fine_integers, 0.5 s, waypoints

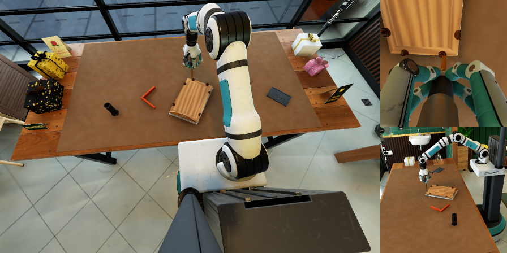R 704 99 155, -3 -4 -100, 99 16 -4, 20, tips 0 -22 144, 17 -7 141, 10 12 141, -11 13 142, -19 -7 143. Base. Camera 1 182 836, 38 -4 -93, -10 -100 0
70427,9921,15515,-20372,-23901,768,2031,0,-2180,14358,1707,-652,14122,957,1227,14056,-1064,1340,14168,-1905,-681,14274,0,0,0

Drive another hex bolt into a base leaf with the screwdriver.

70300,9935,14413,-20372,-23900,770,531,-100,-285,13255,-499,-64,12623,-241,-376,12642,134,-662,12517,690,-193,12475,0,-14,-4
